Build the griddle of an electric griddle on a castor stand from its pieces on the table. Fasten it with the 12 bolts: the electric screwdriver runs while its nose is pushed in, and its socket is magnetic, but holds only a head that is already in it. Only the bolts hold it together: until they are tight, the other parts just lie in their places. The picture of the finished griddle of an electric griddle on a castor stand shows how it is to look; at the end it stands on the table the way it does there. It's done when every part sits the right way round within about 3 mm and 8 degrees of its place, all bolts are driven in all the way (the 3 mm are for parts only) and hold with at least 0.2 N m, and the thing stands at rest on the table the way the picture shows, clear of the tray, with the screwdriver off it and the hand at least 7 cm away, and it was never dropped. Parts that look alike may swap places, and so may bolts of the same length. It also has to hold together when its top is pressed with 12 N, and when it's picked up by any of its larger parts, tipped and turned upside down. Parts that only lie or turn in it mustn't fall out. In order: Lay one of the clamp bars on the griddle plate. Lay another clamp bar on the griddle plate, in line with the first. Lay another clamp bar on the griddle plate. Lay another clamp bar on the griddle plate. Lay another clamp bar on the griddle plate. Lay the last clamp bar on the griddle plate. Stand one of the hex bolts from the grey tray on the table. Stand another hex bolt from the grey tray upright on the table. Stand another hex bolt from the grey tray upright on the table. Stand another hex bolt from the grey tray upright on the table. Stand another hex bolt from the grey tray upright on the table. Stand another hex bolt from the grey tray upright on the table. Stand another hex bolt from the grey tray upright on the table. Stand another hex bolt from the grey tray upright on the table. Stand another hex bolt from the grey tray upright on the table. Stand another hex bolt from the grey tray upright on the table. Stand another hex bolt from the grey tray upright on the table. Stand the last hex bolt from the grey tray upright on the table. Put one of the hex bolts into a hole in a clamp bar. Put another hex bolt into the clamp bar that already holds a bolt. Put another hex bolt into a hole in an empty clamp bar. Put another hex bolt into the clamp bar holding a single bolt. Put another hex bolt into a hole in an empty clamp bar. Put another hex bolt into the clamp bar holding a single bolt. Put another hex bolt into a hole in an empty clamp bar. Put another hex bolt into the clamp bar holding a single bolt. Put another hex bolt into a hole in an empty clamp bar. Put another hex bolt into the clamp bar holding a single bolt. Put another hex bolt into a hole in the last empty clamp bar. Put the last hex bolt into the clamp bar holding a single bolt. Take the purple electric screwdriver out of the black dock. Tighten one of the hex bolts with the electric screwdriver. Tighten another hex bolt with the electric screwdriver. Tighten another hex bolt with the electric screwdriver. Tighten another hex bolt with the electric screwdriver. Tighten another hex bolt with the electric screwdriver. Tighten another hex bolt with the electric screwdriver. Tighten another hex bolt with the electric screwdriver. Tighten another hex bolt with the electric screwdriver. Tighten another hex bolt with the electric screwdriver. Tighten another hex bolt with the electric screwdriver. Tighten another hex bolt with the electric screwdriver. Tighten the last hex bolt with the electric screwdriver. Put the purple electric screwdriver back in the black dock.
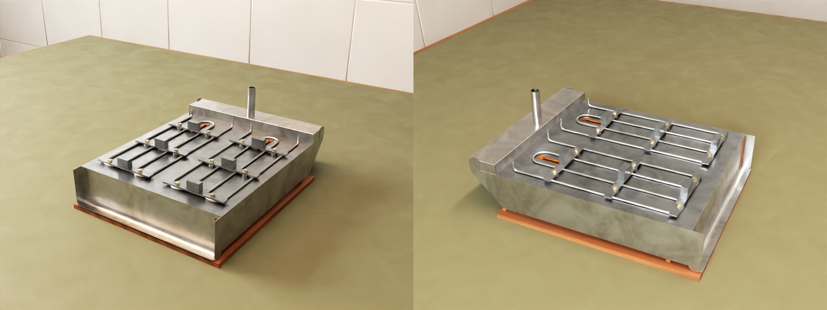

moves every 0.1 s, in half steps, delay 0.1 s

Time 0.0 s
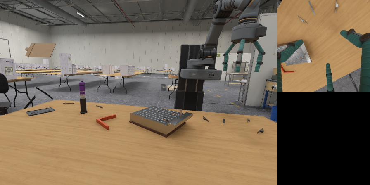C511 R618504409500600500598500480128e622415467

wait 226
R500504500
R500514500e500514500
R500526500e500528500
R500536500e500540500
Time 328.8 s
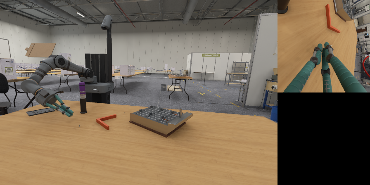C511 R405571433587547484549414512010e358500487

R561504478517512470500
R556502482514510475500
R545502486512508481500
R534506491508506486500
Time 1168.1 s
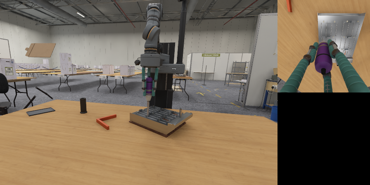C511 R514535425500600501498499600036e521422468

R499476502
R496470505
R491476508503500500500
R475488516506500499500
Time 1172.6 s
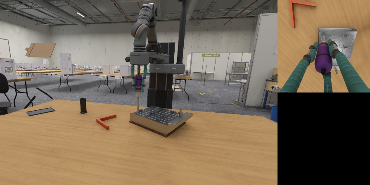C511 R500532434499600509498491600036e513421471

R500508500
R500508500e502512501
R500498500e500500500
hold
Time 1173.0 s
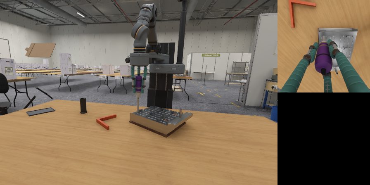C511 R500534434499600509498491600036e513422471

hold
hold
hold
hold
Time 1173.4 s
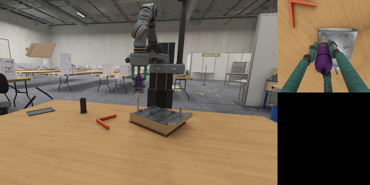C511 R500533434499600509498491600036e513421471

hold
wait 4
R500498503
R499498504497500500500
R498498509493500500500
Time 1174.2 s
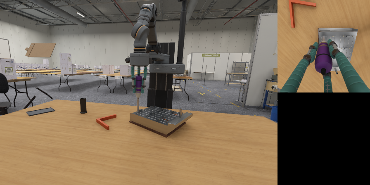C511 R500533434499600509498491600036e513421471

R499498512493500500500
R500498513493500500500
R500498510493500500500
R498500509494500498500
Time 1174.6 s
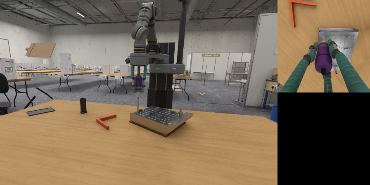C511 R500534437499600502498498600036e512417475

R500500507
R500500503498500499500
R502500501
hold
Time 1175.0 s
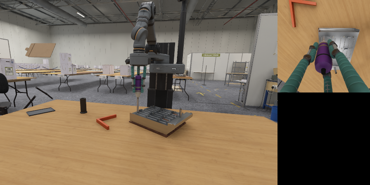C511 R500534438500600500498500600036e512417476

hold
hold
hold
hold
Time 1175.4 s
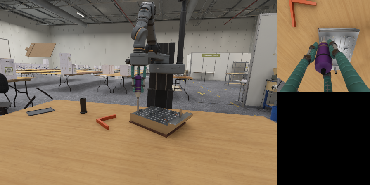C511 R500534438500600500498500600036e512416477

hold
hold
hold
hold
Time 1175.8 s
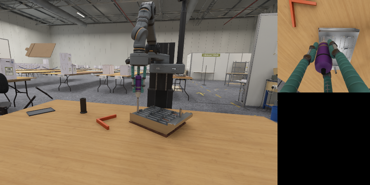C511 R500534438500600500498500600036e512416477

hold
hold
hold
hold
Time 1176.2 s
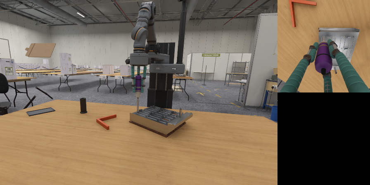C511 R500534438500600500498500600036e512416477

hold
hold
hold
hold
hold
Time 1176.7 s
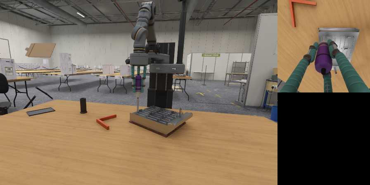C511 R500534438500600500498500600036e512416477

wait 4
R500500500498500499500
hold
hold
hold
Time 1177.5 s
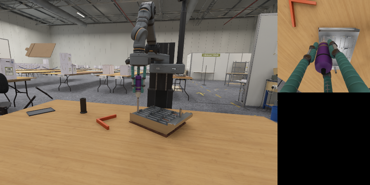C511 R500534438500600499498501600036e511416477

hold
hold
R499500502
hold
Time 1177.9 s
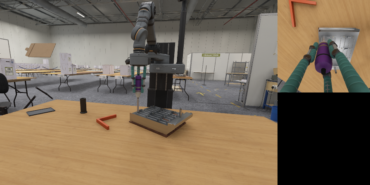C511 R500534438500600499498501600036e511416477

hold
R500500500
hold
hold
hold
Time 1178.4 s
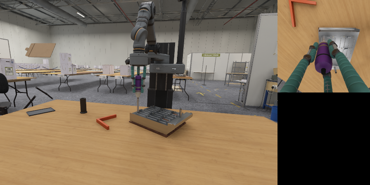C511 R500534438500600499498501600036e511416477

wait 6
R500502500
R500504500
R500506500
hold
hold
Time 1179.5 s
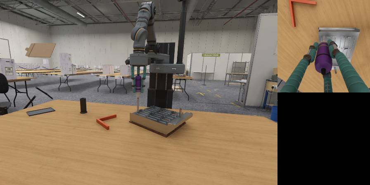C511 R500534438500600499498501600036e511417477

R500506500
hold
R500506500
hold
R500506500
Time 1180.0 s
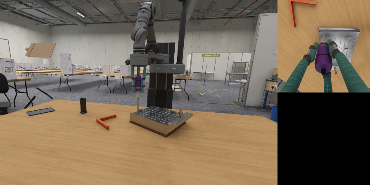C511 R500534438500600499498501600036e511417476

hold
R500508500
hold
hold
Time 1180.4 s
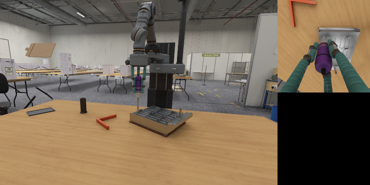C511 R500535438500600499498501600036e511417476

hold
hold
hold
R500506500
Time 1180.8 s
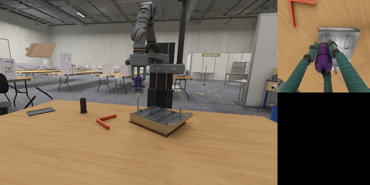C511 R500535438500600499498501600036e511417476

R500508500
hold
hold
hold
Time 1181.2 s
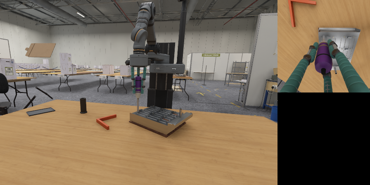C511 R500535438500600499498501600036e511417476

hold
hold
R500508500
hold
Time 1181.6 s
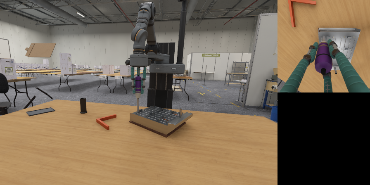C511 R500535438500600499498501600036e511417476

hold
hold
hold
hold
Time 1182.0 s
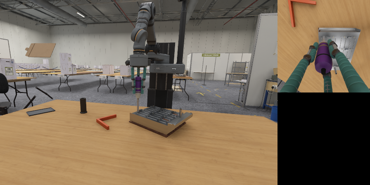C511 R500535438500600499498501600036e511417476

hold
hold
R500508500
hold
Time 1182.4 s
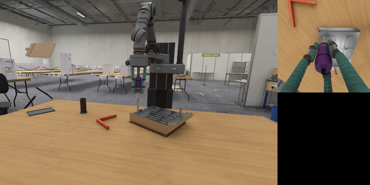C511 R500535438500600499498501600036e511417476

hold
hold
hold
hold
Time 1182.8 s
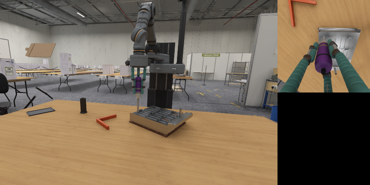C511 R500536438500600499498501600036e511417476

hold
hold
R499508502
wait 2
R500506500
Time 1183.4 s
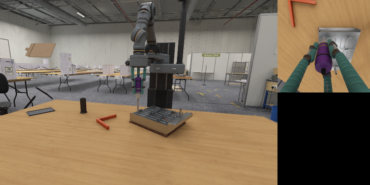C511 R500536438500600498498502600036e511417476

hold
hold
hold
hold
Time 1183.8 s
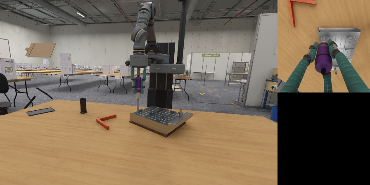C511 R500536438500600499498501600036e511417476

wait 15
R500504500
R500498500
R500488500
R499478502
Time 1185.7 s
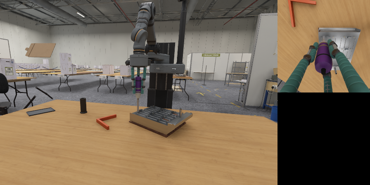C511 R500535438500600499498501600036e511417476

R500472503
R502472504
R512482511
R523492522502500501500
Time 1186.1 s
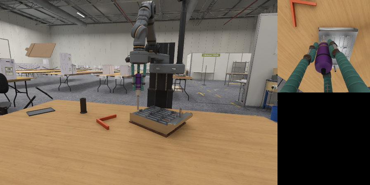C511 R500530439500600499498501600036e512414479

R533496532
R537498538
R530502530
R517506518503500500500
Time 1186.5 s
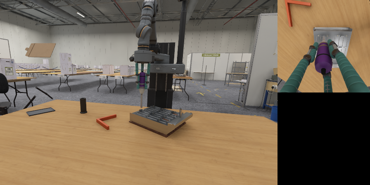C511 R507530446499600499498501600036e517410483

R507508508
R503508502
R502504501
hold
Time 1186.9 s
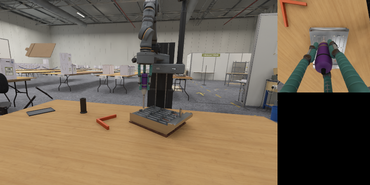C511 R509532447500600500498500600036e517411482

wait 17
R500498500
hold
hold
R499498502497500500500
hold
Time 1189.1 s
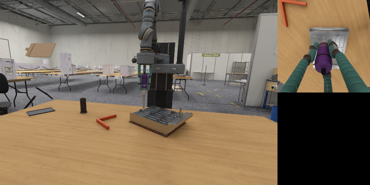C511 R509532447499600500498500600036e517411482

hold
hold
hold
hold
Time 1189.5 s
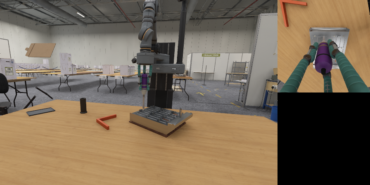C511 R509532447499600499498501600036e517410482

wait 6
R500500500
R500502500
R500504500
R502506501
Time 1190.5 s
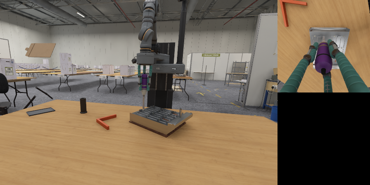C511 R509532447499600499498501600036e517411482

R500506503
R500506500
R500508500
hold
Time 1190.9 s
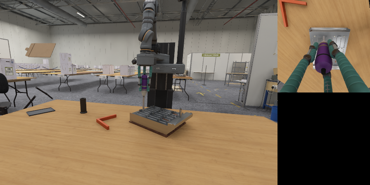C511 R509534447499600499498501600036e517411481

hold
hold
R500504500
hold
R500506500
